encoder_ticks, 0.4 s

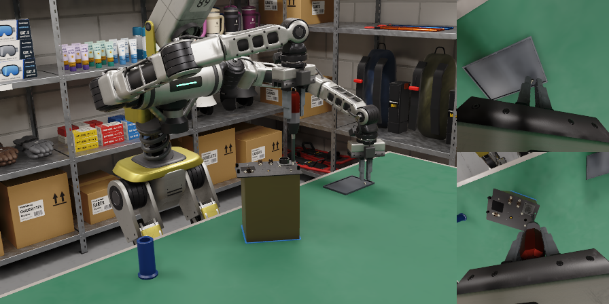R joints 111 -7 -90 56 -70 99 -111, 462 82 1091, 0 0 -100, 9 100 0, 33. L joints 51 75 -69 82 -97 72 148, 404 496 789, 0 0 -100, 61 79 0, 10. Torso joints 386. Base. Camera 1395 -954 1420, -72 62 -30, 66 75 -4
3315,1966,1021,2681,1246,3180,790,33,2634,2903,1264,2978,944,2871,3736,10,386,0,0,2048

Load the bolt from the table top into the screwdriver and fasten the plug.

3317,1990,1024,2722,1248,3176,807,23,2633,2903,1264,2978,944,2870,3736,10,387,0,0,2048
